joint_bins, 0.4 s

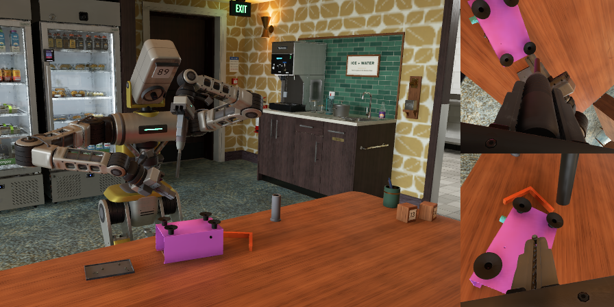R joints 80 57 -90 113 -60 40 -84, 412 -61 988, 6 81 -58, 84 28 47, 2. L joints 109 25 -68 114 -82 94 141, 361 3 1180, 33 -28 -90, 66 -61 43, 32. Torso joints 413. Base. Camera 1692 -629 1411, -83 52 -20, 53 85 2

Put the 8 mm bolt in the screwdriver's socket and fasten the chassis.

121 150 127 148 128 92 161 0 130 119 128 126 129 127 133 51 128 128 128 128
